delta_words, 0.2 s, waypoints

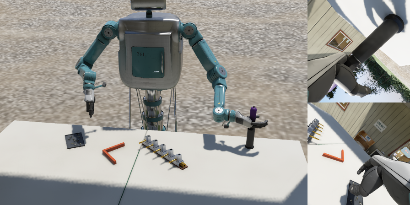R -369 937 1818, 1 98 -21, 1 -21 -98, 25, tips 15 19 124, 15 75 125, 6 44 74. L 548 930 1698, 95 1 30, -30 0 95, 62, tips 15 -8 125, 21 -85 125, 4 -85 125. Base. Camera 1841, -1 43 90, 100 2 0

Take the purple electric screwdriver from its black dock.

R right 0 close 1t500500500i500500500m500500500 L right 0 tipaway 0 close 54t511473496i500545470m501532483 B500501500
